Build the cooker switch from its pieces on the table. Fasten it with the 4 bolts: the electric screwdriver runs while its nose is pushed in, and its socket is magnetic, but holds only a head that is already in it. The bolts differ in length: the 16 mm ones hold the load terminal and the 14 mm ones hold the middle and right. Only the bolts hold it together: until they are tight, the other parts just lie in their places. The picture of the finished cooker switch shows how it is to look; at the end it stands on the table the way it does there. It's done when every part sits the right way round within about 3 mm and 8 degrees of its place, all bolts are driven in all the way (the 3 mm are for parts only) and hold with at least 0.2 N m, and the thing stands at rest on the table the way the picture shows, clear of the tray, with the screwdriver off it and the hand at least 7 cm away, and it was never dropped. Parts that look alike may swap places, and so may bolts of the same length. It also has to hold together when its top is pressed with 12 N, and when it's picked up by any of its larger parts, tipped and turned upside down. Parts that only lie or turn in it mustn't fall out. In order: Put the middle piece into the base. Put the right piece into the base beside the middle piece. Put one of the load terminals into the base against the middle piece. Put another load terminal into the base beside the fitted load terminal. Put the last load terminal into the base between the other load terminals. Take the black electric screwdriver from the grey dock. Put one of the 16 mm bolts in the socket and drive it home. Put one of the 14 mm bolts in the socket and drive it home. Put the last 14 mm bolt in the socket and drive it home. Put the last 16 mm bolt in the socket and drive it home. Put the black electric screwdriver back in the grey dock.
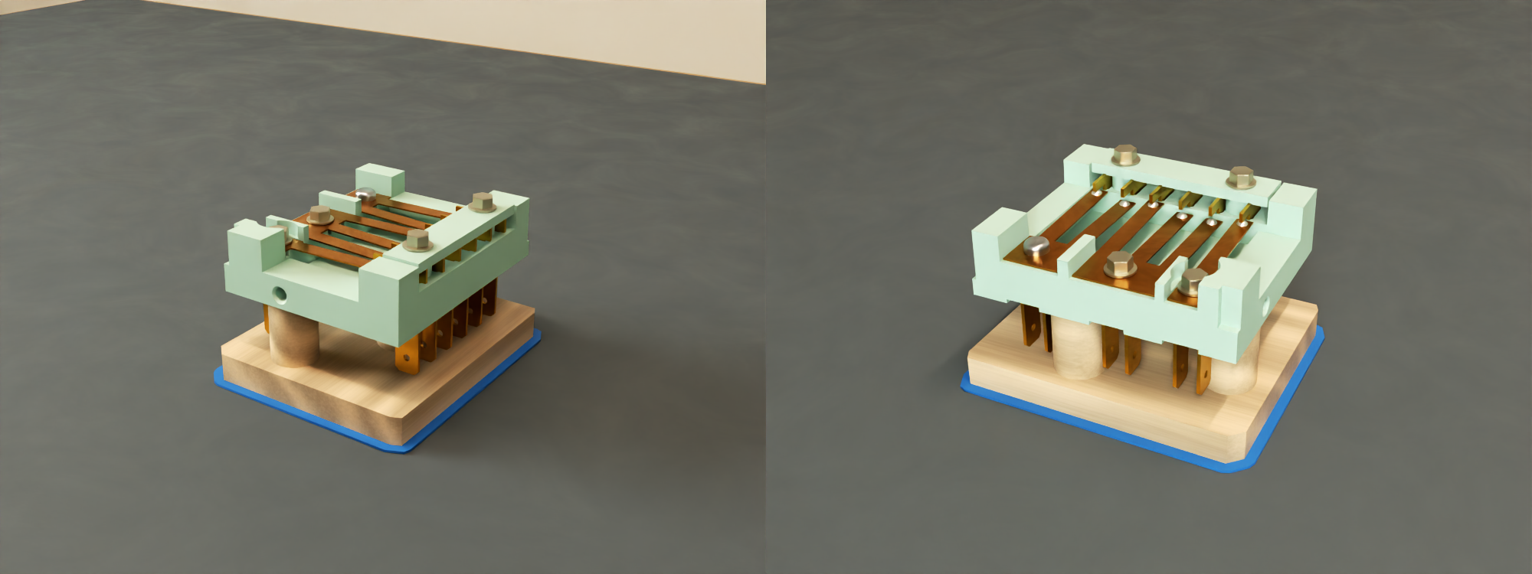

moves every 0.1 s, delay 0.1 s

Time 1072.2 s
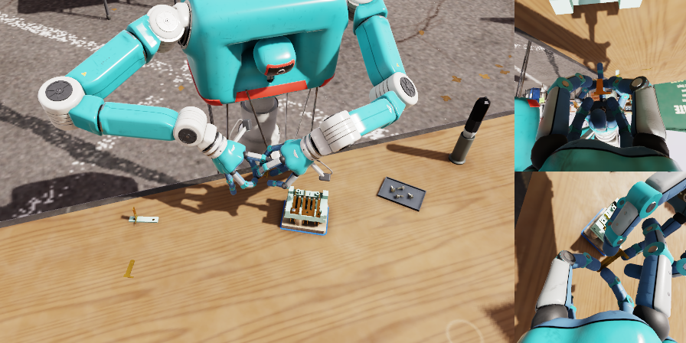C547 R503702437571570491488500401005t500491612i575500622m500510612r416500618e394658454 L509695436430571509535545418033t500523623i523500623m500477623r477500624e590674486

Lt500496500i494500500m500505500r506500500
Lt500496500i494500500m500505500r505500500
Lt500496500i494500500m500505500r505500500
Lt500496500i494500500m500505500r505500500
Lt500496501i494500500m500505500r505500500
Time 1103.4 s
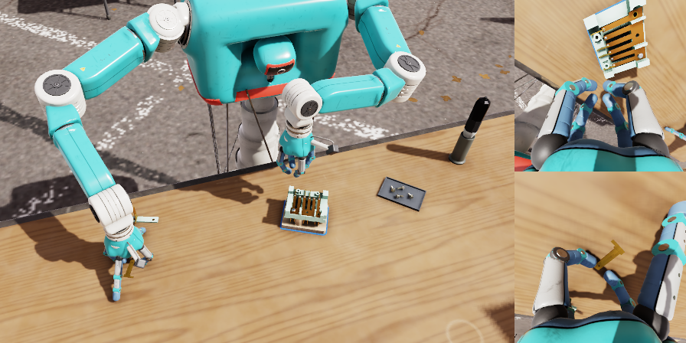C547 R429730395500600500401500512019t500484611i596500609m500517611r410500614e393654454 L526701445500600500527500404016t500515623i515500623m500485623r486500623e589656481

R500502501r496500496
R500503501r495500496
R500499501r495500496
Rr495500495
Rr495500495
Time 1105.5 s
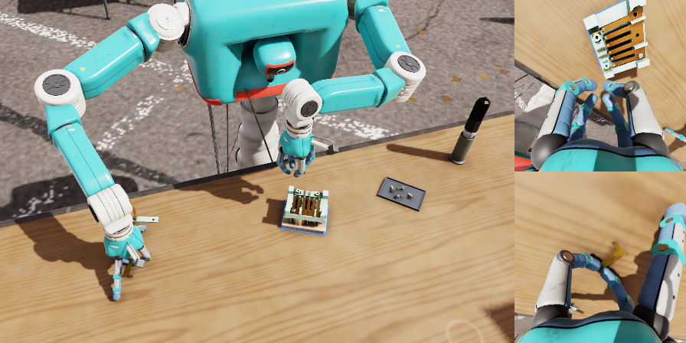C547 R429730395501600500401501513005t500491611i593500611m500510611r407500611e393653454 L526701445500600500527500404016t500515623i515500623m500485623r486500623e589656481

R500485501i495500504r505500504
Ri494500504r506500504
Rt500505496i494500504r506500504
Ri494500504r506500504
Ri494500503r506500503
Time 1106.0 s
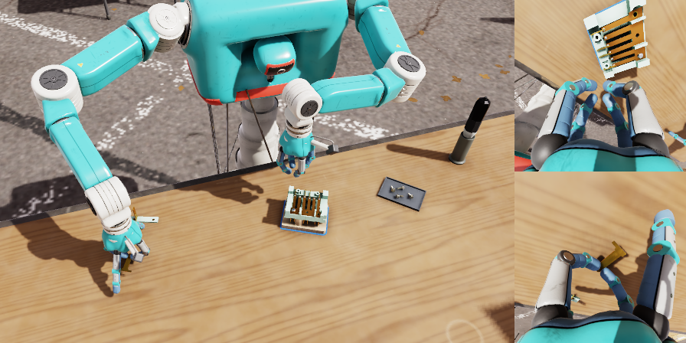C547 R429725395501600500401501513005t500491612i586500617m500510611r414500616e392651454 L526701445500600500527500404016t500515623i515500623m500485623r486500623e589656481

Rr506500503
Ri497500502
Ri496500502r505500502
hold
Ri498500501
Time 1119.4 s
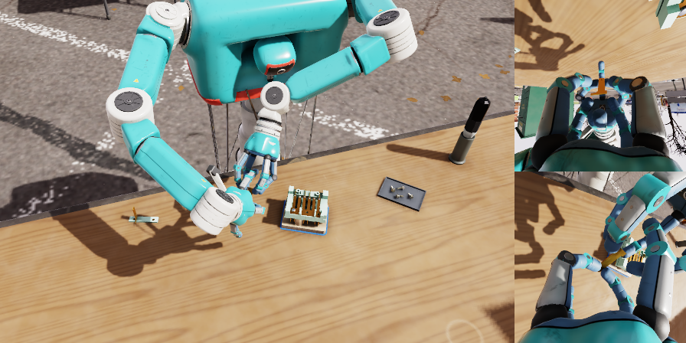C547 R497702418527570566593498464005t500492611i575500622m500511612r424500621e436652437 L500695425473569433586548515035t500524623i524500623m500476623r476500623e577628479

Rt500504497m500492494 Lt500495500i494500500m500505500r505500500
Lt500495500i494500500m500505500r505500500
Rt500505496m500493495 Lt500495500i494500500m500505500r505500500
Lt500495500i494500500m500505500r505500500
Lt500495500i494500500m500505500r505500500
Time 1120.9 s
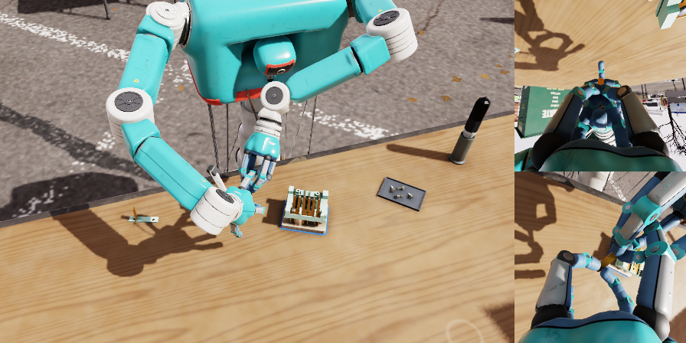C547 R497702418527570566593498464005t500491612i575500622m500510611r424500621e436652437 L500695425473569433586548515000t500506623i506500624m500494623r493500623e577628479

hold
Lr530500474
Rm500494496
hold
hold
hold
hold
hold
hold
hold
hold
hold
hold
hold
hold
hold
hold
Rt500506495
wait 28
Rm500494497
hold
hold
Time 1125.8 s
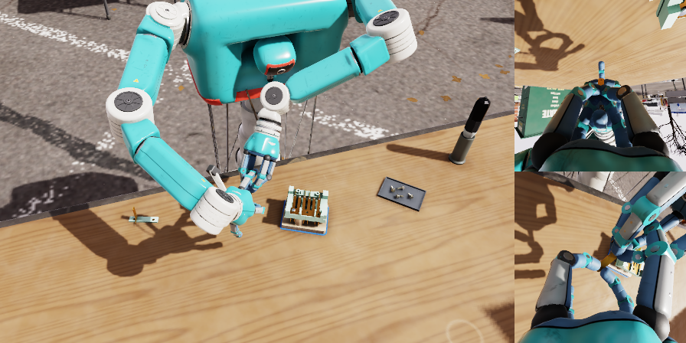C547 R497702418527570566593498464005t500491612i575500622m500510611r424500621e436652437 L500695425473569433586548515000t500506622i506500623m500494622r494500622e577628479

hold
Rt500503497m500497498
Rt500501500m500499500
Rt500499500m500501500
Rt500497500m500503500
Rt500495500m500505500
Rt500493500i505500498m500506500r495500498
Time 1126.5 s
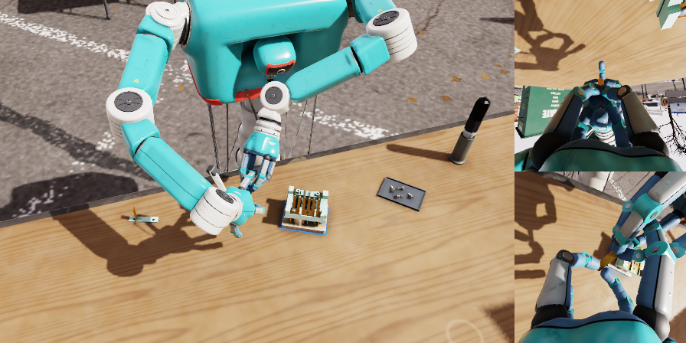C547 R497702418527570566593498464008t500489612i575500622m500511612r424500621e436652437 L500695425473569433586548515000t500506622i506500623m500494622r494500622e577628479

Ri513500493r490500495
Rt500497499i514500492r485500492
Ri513500491r487500491
Ri509500493r489500492
R499498500i507500495r495500496
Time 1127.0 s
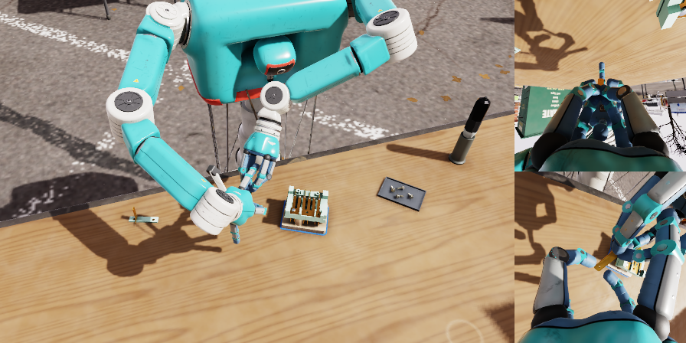C547 R497702418527570566593498464019t500483611i590500613m500516612r409500613e436652437 L500695425473569433586548515000t500506622i506500623m500494622r494500622e577628479

R499495498i504500497r498500498
R498492495i503500498r497500497
R496488492r497500497
R494485488
R493482485
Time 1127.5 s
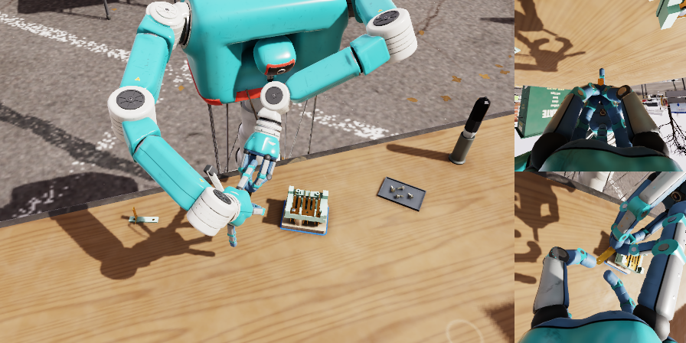C547 R496699415527570566593498464019t500483611i596500608m500516612r405500610e437651436 L500695425473569433586548515000t500506622i506500623m500494622r494500622e577628479

R490482485500499499500
R486486488499496498500
R479492492498492496500 L501499501501499501500
R470499497497487493500 L503499502504496503500
R462505501496484491500 L507499504508492506500r530501474
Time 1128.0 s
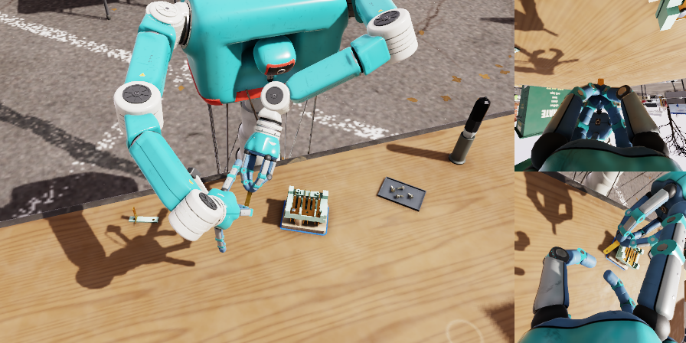C547 R488693408525570567596493472019t500483611i596500609m500516612r404500609e441648436 L500695425473570434585549517000t500506622i506500623m500494622r494500622e577628479

R457510504496481489500 L511499506512486508500r530501474
R454513506496479488500 L514500508515481510500r530501474
R453515506496478488500e474501505 L517499508518476512500r530501474
R453514507497478488500 L519499508520473512500i467500471r530501474e515508501
R455513508497478488500e477495505 L520499508520472511500r530501474
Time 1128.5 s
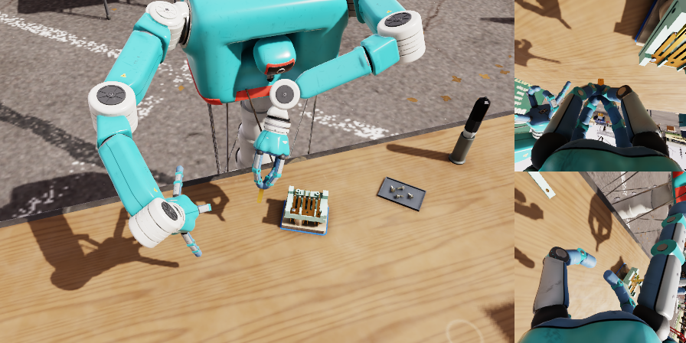C547 R463700410514571569595471510019t500483611i596500609m500516612r404500609e427649438 L508696428480582446563553557000t500506622i506500623m500494622r494500622e583629479

R457513509498478488500 L520500509519471510500r530501474
R459510508498479488500 L519498509518469509500r530501474
R463516511500481489500e483501506 L519503510518468507500r530501474
R470512509500485491500 L519500509517469505500r530501474
R479509509500490495500 L520500510516468503500m499529475r530501474
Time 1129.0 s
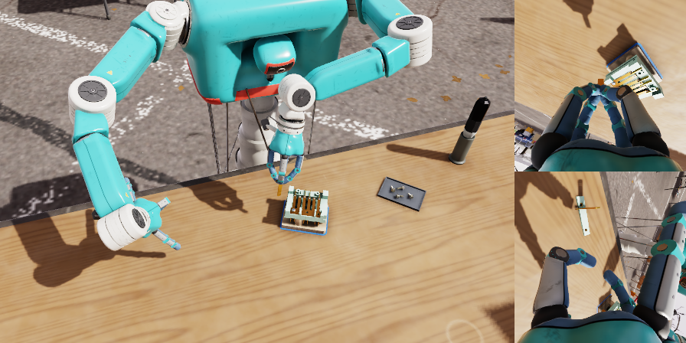C547 R442707414504570571578454542019t500483611i596500609m500516612r404500609e415648441 L518697433488594467515535593000t500506622i506500623m500494622r494500622e589632480

R489506508500495498500 L520500510515467502500m499529475r530501474
R496504505500498499500 L519502508514468500500m499529475r530501474
L517504507513471499500m499529475r530501474
L513505507510476498500m499529475r530501474
L510507506507483498500m499529475r530501474
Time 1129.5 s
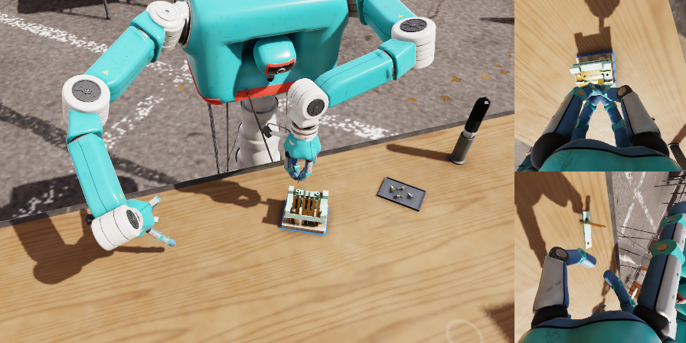C547 R436711417500570571571450549019t500483611i596500609m500516612r404500609e411649442 L529699438499600492453507588000t500506622i506500623m500494622r494500622e591633480

L507508504504490499500m499529475r530501474
L503506502502496499500m499529475r530501474
L500503501m499529475r530501474
L499501501500500500500m499529475r530501474
Lm499529475r530501474
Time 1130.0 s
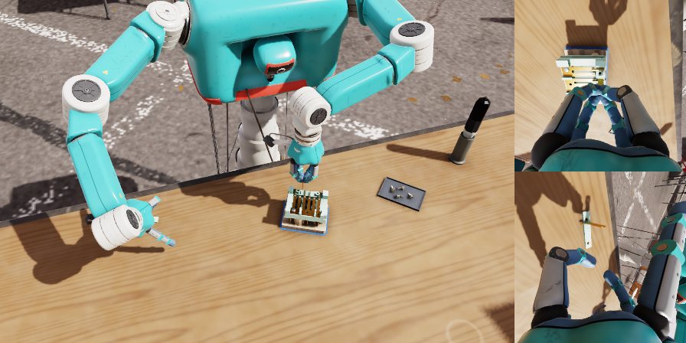C547 R436711417500570571571450549019t500483611i596500609m500516612r404500609e411649442 L532703440502600498442503581000t500506622i506500623m500494622r494500622e590635480

Lm499529475r530501474
Lm499529475r530501474
Lm499529475r530501474
Lm499529475r530501474
Lr530501474
Lr530501474
Lr530501474
Lr530501474
Lr530501474
Lr530501474
Lr530501474
Lr530501474
Lr530501474
Lr530501474
Lr530501474
Lr530501474
Lm499529474r530501474
Lm499529474r530501474
Lr530501474
Lm499529475r530501474
Lm499529475r530501474
Lm499529475r530501474
Lm499529475r530501474
Lm499529475r530501474
Lm499529475r530501474
Lm499529475r530501474
Lm499529475r530501474
Lm499529475r530501474
Lm499529475r530501474
Lm499529475r530501474
Lm499529475r530501474
Lm499529475r530501474
Lm499529475r530501474
Lm499529475r530501474
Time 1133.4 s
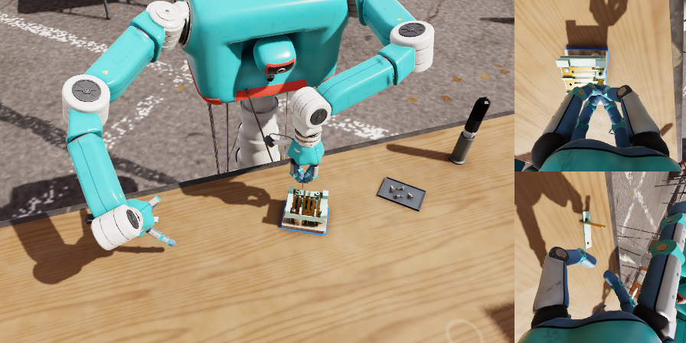C547 R436711417500570571571450549019t500483611i596500609m500516612r404500609e411649442 L532703440501600498442503581000t500506622i506500623m500494622r494500622e590635480

Lm499529475r530501474
Lm499529475r530501474
Lm499529475r530501474
Lm499529475r530501474
Lm499529475r530501474
Lm499529475r530501474
Lm499529475r530501474
L500501501m499529475r530501474
L499504500501500502500m499529475r530501474
L499505500502500502500m499529475r530501474
L499502501m499529475r530501474
L498500501m499529475r530501474
Lm499529475r530501474
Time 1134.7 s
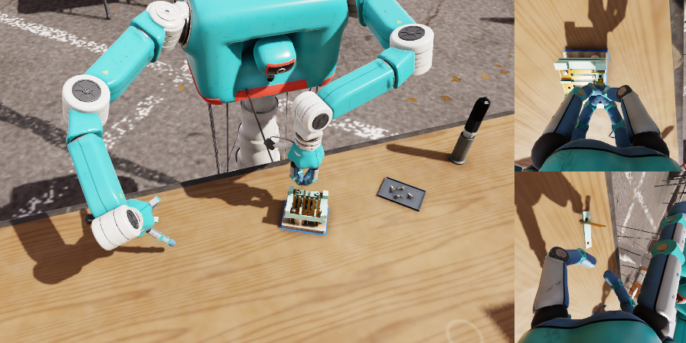C547 R436711417500570571571450549019t500483611i596500609m500516612r404500609e411649442 L531705440499600500442500581000t500506622i506500623m500494622r494500622e590637480

L499499501m499529475r530501474
L499500501m499529475r530501474
L498500501m499529475r530501474
L499500501m499529475r530501474
L499500501m499529475r530501474
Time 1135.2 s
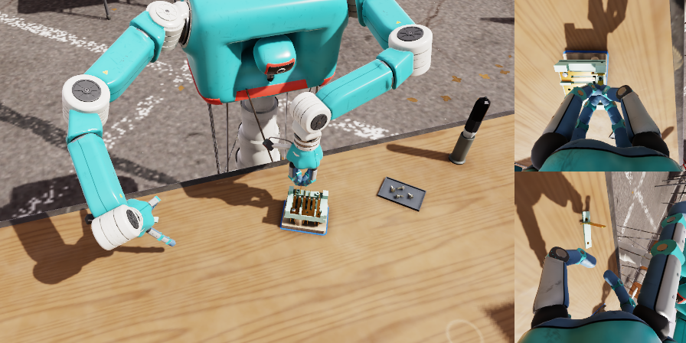C547 R436711417500570571571450549019t500483611i596500609m500516612r404500609e411649442 L531706440500600500442500581000t500506622i506500623m500494622r494500622e590638480

L499500501m499529475r530501474
L500500501m499529475r530501474
L500500501m499529475r530501474
L501500501m499529476r530501474
Lm499529476r530501474
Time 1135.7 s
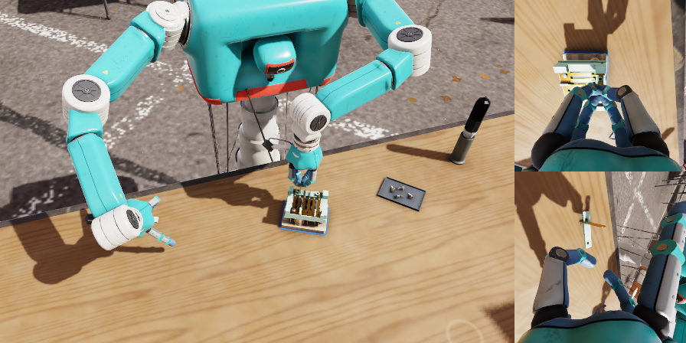C547 R436711417500570571571450549019t500483611i596500609m500516612r404500609e411649442 L531706440500600500442500581000t500506622i506500623m500494622r494500622e590638480

Lm499529476r530501474
Lm499529475r530501474
Lm499529475r530501474
Lm499529475r530501474
Lm499529476r530501474
Lm499529476r530501474
Lm499529476r530501474
Lm499529475r530501474
Lm499529475r530501474
Lm499529476r530501474
Lm499529476r530501474
Lm499529476r530501474
Lm499529476r530501474
Lm499529476r530501474
Lm499529476r530501474
Lm499529476r530501474
Lm499529476r530501474
Lm499529476r530501474
Lm499529476r530501474
Lm499529476r530501474
Lm499529476r530501474
Lm499529476r530501474
Lm499529476r530501474
Lm499529476r530501474
Lm499529476r530501474
Lm499529476r530501474
Lm499529476r530501474
Lm499529476r530501474
Lm499529476r530501474
Lm499529476r530501474
Lm499529476r530501474
Lm499529476r530501474
Lm499529476r530501474
Lm499529476r530501474
Lm499529476r530501474
Lm499529476r530501474
Lm499529476r530501474
Lm499529476r530501474
Lm499529476r530501474
Lm498529476r530501474
Lm498529476r530502474
Lm498529476r530502474
Lm498529476r530502474
L500500500m498529476r530502474
L500502500501500500500m498529476r530502474
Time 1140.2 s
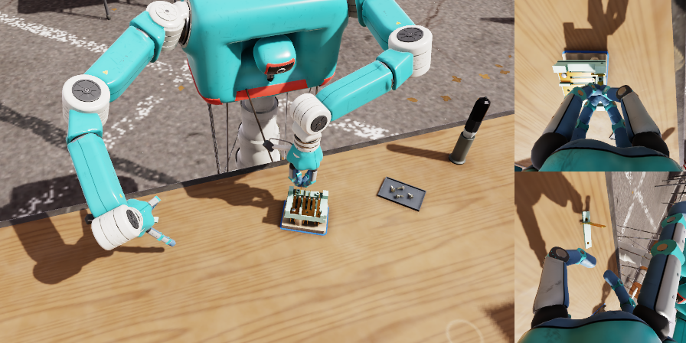C547 R436711417500570571571450549019t500483611i596500609m500516612r404500609e411649442 L531707440500600500442500581000t500506622i506500623m500494622r494500622e590638480

L500504500m498529476r530502474
L500505500m498529476r530502474
L500506501m498529476r530502474
L501506501m498529476r530502474
L500506501m498529476r530502474
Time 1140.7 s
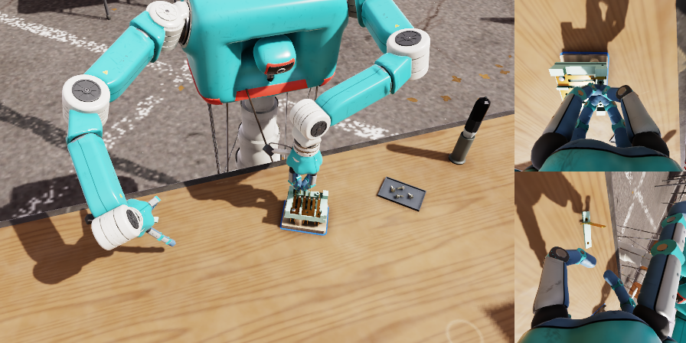C547 R436711417500570571571450549019t500483611i596500609m500516612r404500609e411649442 L531710440499600501442499581000t500506622i506500623m500494622r494500622e589640480

L500505501m498529476r530502474
L500504501m498529476r530502474
L500503501m498529476r530502474
Lm498529476r530502474
Lm498529476r530502474
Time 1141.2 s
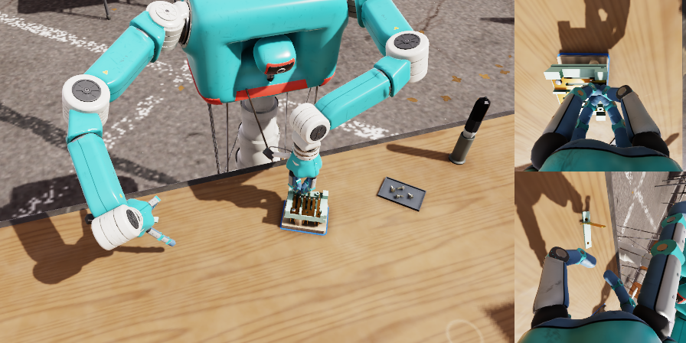C547 R436711417500570571571450549019t500483611i596500609m500516612r404500609e411649442 L531712440499600500442499581000t500506622i505500623m500494622r494500622e589642480

Lm498529476r530502474
Lm498529476r530502474
Lm498529476r530502474
Lm498529476r530502474
Lm498529476r530502474
Lm498529476r530502474
Lm498529476r530502474
Lm498529476r530502474
Lm498529476r530502474
Lm498529476r530502474
Lm498529476r530502474
Lm498529476r530502474
Lm498529476r530502474
Lm498529476r530502474
Lm498529476r530502474
Lm498529476r530502474
Lm498529476r530502474
Lm498529476r530502474
Lm498529476r530502474
Lm498529476r530502474
Lm498529476r530502474
Lm498529476r530502474
Lm498529476r530502474
Lm498529476r530502474
Lm498529476r530502474
Lm498529476r530502474
Lm498529476r530502474
Lm498529476r530502474
Lm498529476r530502474
Lm498529476r530502474
Lm498529476r530502474
Lm498529476r530502474
Lm498529476r530502474
Lm498529476r530502474
Lm498529476r530502474
Lm498529476r530502474
Lm498529476r530502474
Lm498529476r530502474
Lm498529476r530502474
Lm498529476r530502474
Lm498529476r530502474
Lm498529476r530502474
Lm498529476r530502474
Lm498529476r530502474
Lm498529476r530502474
Lm498529476r530502474
Lm498529476r530502474
Lm498529476r530502474
Lm498529476r530502474
Lm498529476r530502474
Lm498529476r530502474
Lm498529476r530502474
Lm498529476r530502474
Lm498529476r530502474
Lm498529476r530502474
Lm498529476r530502474
Lm498529476r530502474
Lm498529476r530502474
Lm498529476r530502474
Lm498529476r530502474
Lm498529476r530502474
Lm498529476r530502474
Lm498529476r530502474
Lm498529476r530502474
Lm498529476r530502474
Lm498529476r530502474
Lm498529476r530502474
Lm498529476r530502474
Lm498529476r530502474
Rt500500501m500501500 Lm498529476r530502474
Rt500491508i496500504m500509507r504500504 Lm498529476r530502474
Rt500474514i488500509m500528514r512500509 Lm498529476r530502474
Rt500456513i480500513m500546513r519500513 Lm498529476r530502474
Rt500457505i480500511m500546505r520500512 Lm498529476r530502474
Rt500471499 Lm498529476r530502474
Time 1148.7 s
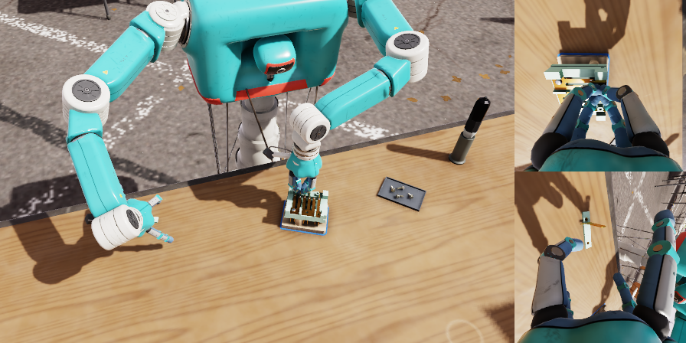C547 R436711417500570571571450549084t500451627i583500618m500548627r417500618e411649442 L531712440499600500442499581000t500506622i505500623m500494622r494500622e589642480

Rt500483496i493500503m500517496 Lm498529476r530502474
Rt500492498 Lm498529476r530502474
Lm498529476r530502474
Lm498529476r530502474
Lm498529476r530502474
Lm498529476r530502474
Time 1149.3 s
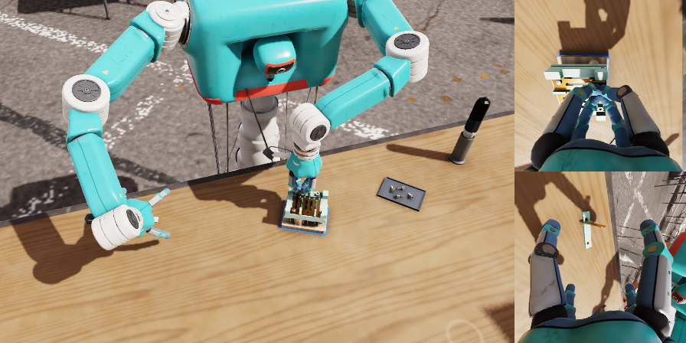C547 R436711417500570571571450549126t500427623i573500623m500572623r427500623e411649442 L531712440499600500442499581000t500506622i505500623m500494622r494500622e589642480

Lm498529476r530502474
Lm498529476r530502474
Lm498529476r530502474
Lm498529476r530502474
Rt500505500i495500500m500495500r506500500 Lt500484489i475500481m498522484r523502483
Rt500512500i488500500m500488500r513500500 L499499501t500495497i492500496m499507496r507501496
Rt500512500i488500500m500488500 Lt500501500i501500500m500499500r499500500
Rt500510500i489500500m500489500r510500499 L499498501t500502500i502500500m500498500r498500500
R499499501t500507500i489500500m500489500r510500500 Lt500503499i503500499m500497499r497500499
Rt500505500i489500500m500488500r511500500 Lt500504499i504500499m500497499r497500499
Rt500505500i489500500m500489500r512500500 L500498501t500506500i508500499m500494500r494500500
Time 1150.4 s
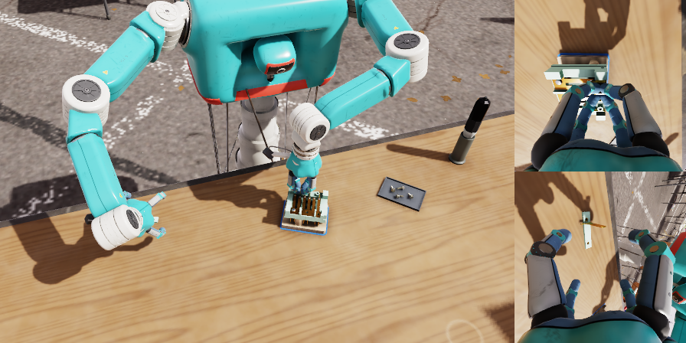C547 R436711417500570571571450549099t500443624i555500623m500555623r444500623e411649442 L531712440499600501442499581006t500509622i509500623m500491622r490500623e589642480

R500499502499501499500t500506500i489500500m500489500r511500500 L500495501m500493501r494500501
Rt500507500i488500500m500488500r511500500 L500491501i504500500m500496501r496500501
Rt500508500i488500500m500488500r512500500 L503486501500498500500
Rt500508500i488500500m500488500r512500500 L507481501500495500500
R500498501t500509500i488500500m500488500r512500500 L513479503500490500500
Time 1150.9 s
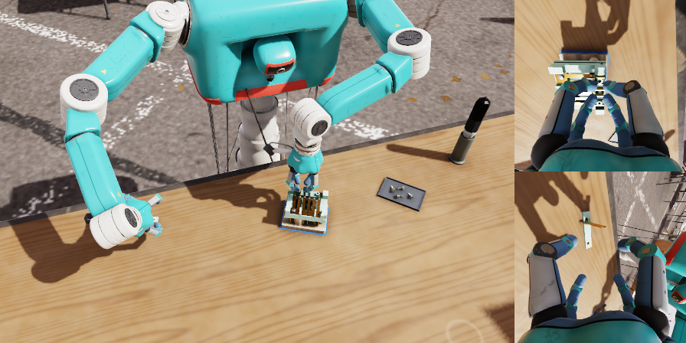C547 R436711417501571571571450549072t500453624i539500623m500538623r461500624e410648443 L532708440499600501440499580017t500515623i515500623m500485623r485500623e590640480

Rt500510500i488500500m500487500r513500500 L517481505500485500500
Rt500512500i487500500m500487500r513500500 L520485504499483499500
R500498502t500513500i487500500m500487500r513500500 L520489504499484499500
R500499502500501500500t500513500i491500500m500494500r506500500 L516493503500488500500
Rt500513499i494500499m500494499r507500499 L510495502500492500500
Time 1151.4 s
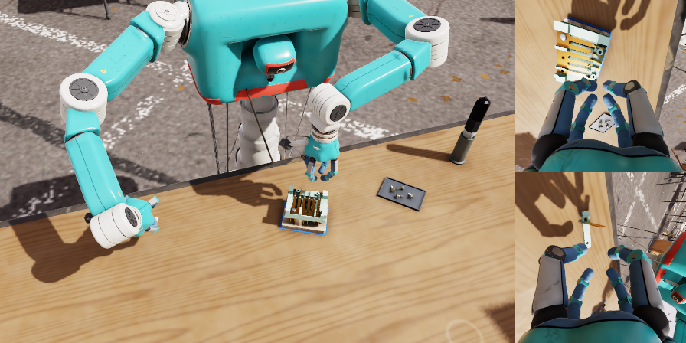C547 R436711417501571571571450549038t500469624i522500624m500521624r478500624e410648443 L542700441500600499421500561017t500515623i515500623m500485623r485500623e599634482

R499498501m500497499r503500499 L504497502500496500500
R499498501t500507497i487500495m500486495r514500495
Rt500513493i476500487m500476487r524500487 L500499501
Rt500518489i470500480m500470480r530500480
Rt500514492i480500486m500480486r521500486
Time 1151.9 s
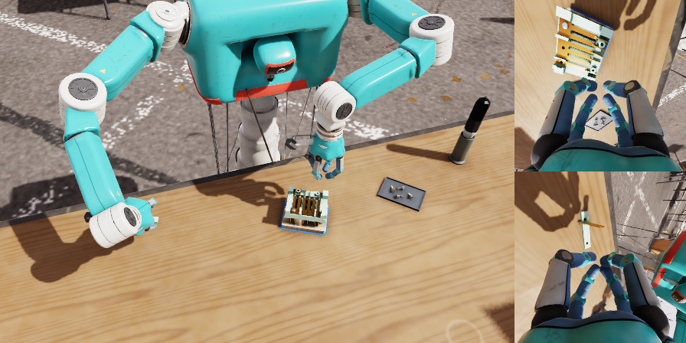C547 R436711417502571571571450548007t500486619i506500618m500507618r494500618e409648443 L543700442500600500418500557017t500515623i515500623m500485623r485500623e602633483

Rt500506498i486500491m500484490r514500491
Rt500502500i489500493m500487492r511500493
Rt500501501i491500495m500489494r509500495
Rt500499501i494500497m500492496r506500497
Rt500498501i496500498m500494497r504500498
Rt500494505i511500505m500509504r489500505
hold
Ri509500504
hold
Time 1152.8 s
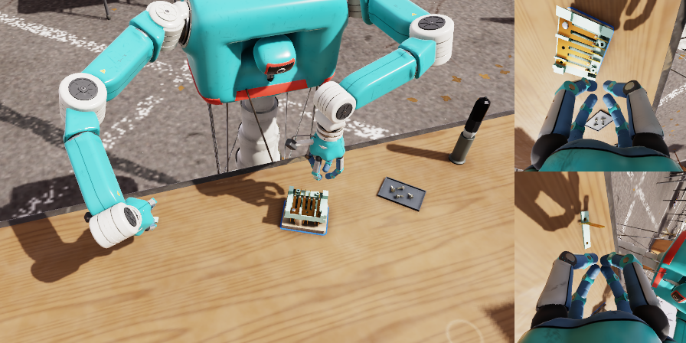C547 R436711417502571571571450548013t500485622i512500622m500512622r488500622e410648443 L544700442500600500418500557017t500515623i515500623m500485623r485500623e602633483

hold
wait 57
R498499501
R495501503
R489504506
R483507510
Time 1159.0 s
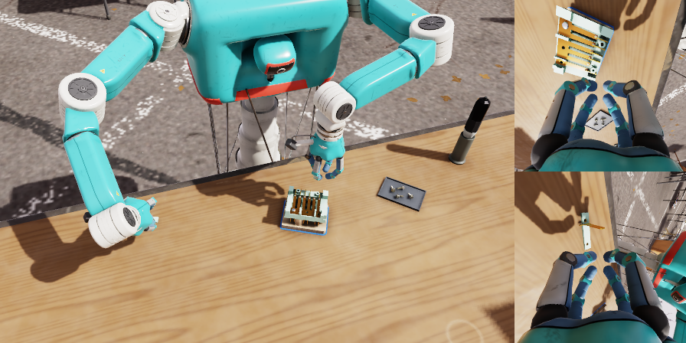C547 R435711418502571571571449548019t500484623i516500623m500516623r484500623e409648444 L544700442500600500418500557017t500515623i515500623m500485623r485500623e602633483

R480510512
R482511514
R487511513
R493509511
R498506509
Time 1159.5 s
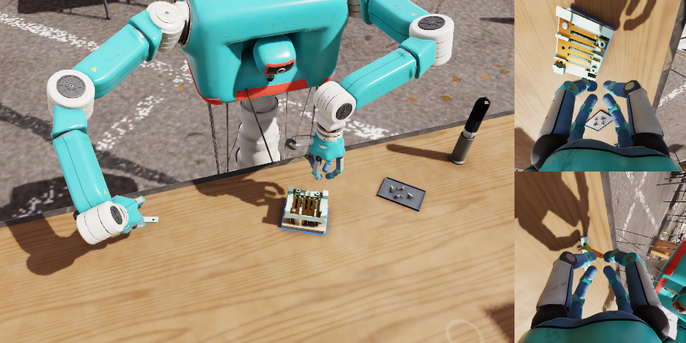C547 R427716423502571571571449548019t500484623i516500623m500516623r484500623e401649448 L543700442500600500418500557017t500515623i515500623m500485623r485500623e602633483

R499503506
R500501503
hold
hold
Rt500503500i497500500m500498500r503500500
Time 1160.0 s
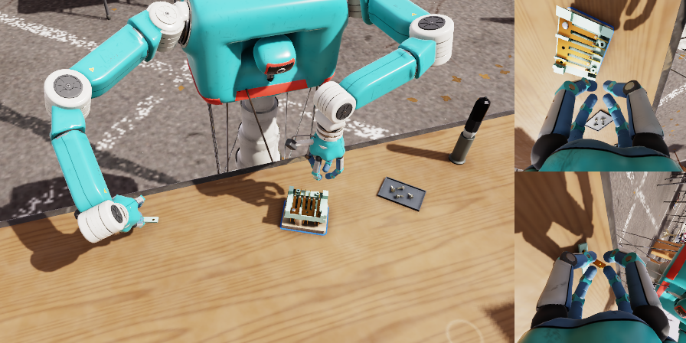C547 R426720426502571571571450548019t500484623i516500623m500516623r484500623e400649449 L544700442500600500418500557017t500515623i515500623m500485623r485500623e602633483

Rt500506500i495500500m500495500r505500500
Ri495500500r506500500
Rt500506500i494500500m500495500r506500500
Rt500506500i494500500m500495500r506500500
Rt500506500i494500500m500495500r506500500
Rt500503499i494500499m500495499r503500499
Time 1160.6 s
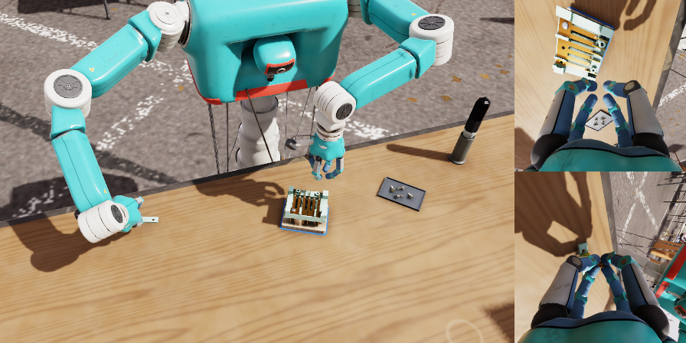C547 R426719426502571571571450548006t500491624i510500624m500510623r490500624e400649449 L544700442500600500418500557017t500515623i515500623m500485623r485500623e602633483

R499498501t500505497i494500496m500495497r506500496
R499496501t500514491i481500487m500482488r519500487
R500492501t500522485i471500477m500472478r530500477
R501488501t500524482i468500473m500469474r532500473
R500485501
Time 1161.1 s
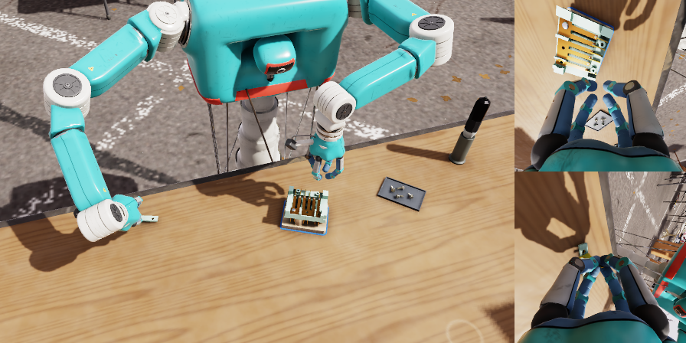C547 R426718426502571571571450549000t500494623i506500623m500507622r493500623e399649449 L543700442500600500418500557017t500515623i515500623m500485623r485500623e602633483

R499484501m500472476e498488501
R499488501m500473477r530500475
Rt500523482
hold
R500498500
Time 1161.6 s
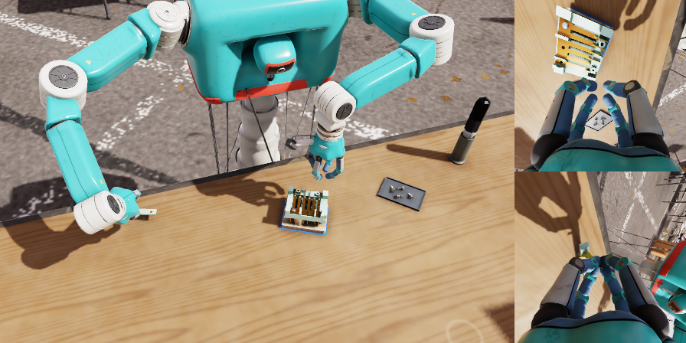C547 R426712426502571571571450549000t500494623i506500623m500506621r494500622e398645449 L544700442500600500418500557017t500515623i515500623m500485623r485500623e601633483

hold
Ri470499474r530499474
Ri470499474r530499474
Ri470499474r530499474
Ri470499474r530499474
Ri470499474r530499474
Ri470499474r530499474
Ri470499474r530499474
Ri470499474r530499474
Ri470499475r530499475
Ri470499475r530499475
Ri470499475r530499475
Rt500524481i470498474r530498474
Ri470498474r530498474
Ri470498475m501473478r530498475
Ri470498475r530498475
Ri470498475r530498475
Ri470498475r530498474
Ri470498475m501473478r530498474
Ri470498475m501473478r530498475
Ri470498475m501473478r530498475
Ri470498475m501473478r530498475
Ri470498475m501473478r530498475
Ri470498475m501473478r530498475
Ri470497475m501473478r530498475
Ri470497475m501473478r530497474
Ri470497475m501473478r530497474
Ri470497475m501473478r530497474
Ri470497475m501473478r530497474
Rt500524480i470497475m501473478r530497474
Ri470497475m501473478r530497474
Ri470497475m501474478r530497474
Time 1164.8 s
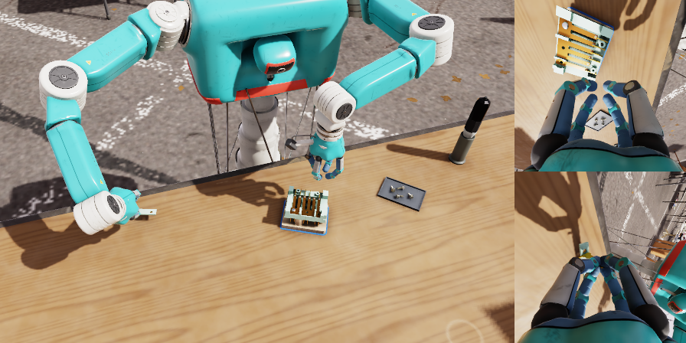C547 R426712426502571571571450549000t500494623i506500623m500506622r494500622e398645449 L544700442500600500418500557017t500515623i515500623m500485623r485500623e601633483

Ri470497475m501474478r530497474
Ri471497476m501473478r530497474
Ri471497476m501473478r530497474
Ri471497476m501473478r530497474
Ri471497476m501473478r530497474
Ri471497476m501473478r530497474
Ri471497476m501473478r530497474
Ri471497476m501473478r530497474
Ri471497476m501473478r530497474
Ri471497476m501473478r530497474
Ri471497476m501473478r530497474
Ri472497476m501473478r530497474
Ri472497476m501473478r530497474
Ri472497476m501473478r530497473
Ri472497476m501473478r530497473
Ri472497476m501473478r530497473
Ri472497476m501473478r530497473
Ri472497477m501473478r530497474
Ri472497477m501473478r530497474
Ri472497477m501473478r530497474
Ri472497477m501473478r530497473
Ri472497477m501473478r531497473
Ri472497477m501473478r531497473
Ri472496477m501473478r531497473
Ri472496477m501473478r531497473
Ri472496477m501473478r531497473
Ri472496477m501473478r531497473 Lt500502500i502500500m500498500r498500500
R503498501499499497500i472496477m501473478r531497473 L499498501500497502500t500510500i510500500m500491500r490500500
R507498501499497493500i472496477m501473478r531497473 L497497501499493504500m500491500
